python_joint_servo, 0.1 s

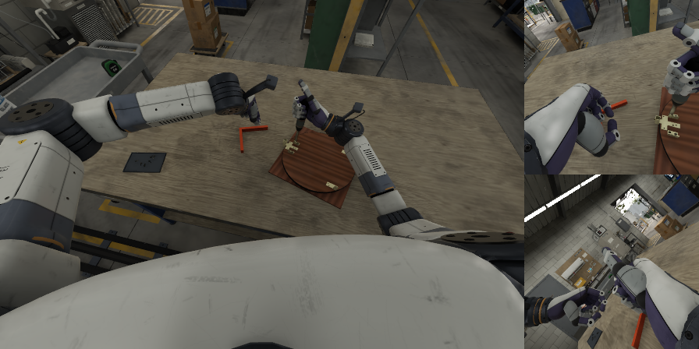R joints 16 30 -12 89 127 -45 -2, 579 -152 218, -4 100 9, 98 2 17, 0, tips 68 94 79, 22 37 67, 6 32 60, -11 29 57, -27 36 68. L joints 81 22 -89 101 46 -66 94, 574 -55 178, 0 -34 -94, -100 -1 0, 0, tips 18 -37 106, 19 -57 108, 6 -43 74, -10 -40 66, -21 -39 59. Torso joints 673. Base. Camera 115 -8 607, 49 -6 -87, -13 -99 0
right.servo_j([0.280, 0.520, -0.207, 1.554, 2.224, -0.779, -0.037])
right.gripper.move(0.000)
right.move_thumb(0.068, 0.094, 0.079)
right.move_index(0.022, 0.037, 0.067)
right.move_middle(0.006, 0.032, 0.060)
right.move_ring(-0.011, 0.029, 0.057)
right.move_little(-0.027, 0.036, 0.068)
left.servo_j([1.418, 0.388, -1.560, 1.763, 0.795, -1.159, 1.638])
left.gripper.move(0.000)
left.move_thumb(0.018, -0.037, 0.106)
left.move_index(0.019, -0.057, 0.108)
left.move_middle(0.006, -0.043, 0.074)
left.move_ring(-0.010, -0.040, 0.066)
left.move_little(-0.021, -0.039, 0.059)
torso.move(0.673)
base.move(0.000, 0.000, 0.000)

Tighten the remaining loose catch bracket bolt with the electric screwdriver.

right.servo_j([0.277, 0.515, -0.205, 1.543, 2.225, -0.785, -0.045])
right.move_thumb(0.064, 0.096, 0.080)
right.move_index(0.022, 0.037, 0.063)
right.move_middle(0.005, 0.036, 0.056)
right.move_ring(-0.012, 0.031, 0.053)
right.move_little(-0.027, 0.037, 0.065)
left.servo_j([1.418, 0.386, -1.560, 1.759, 0.797, -1.158, 1.636])
left.move_index(0.018, -0.057, 0.108)
left.move_middle(0.006, -0.044, 0.074)
left.move_little(-0.022, -0.039, 0.060)
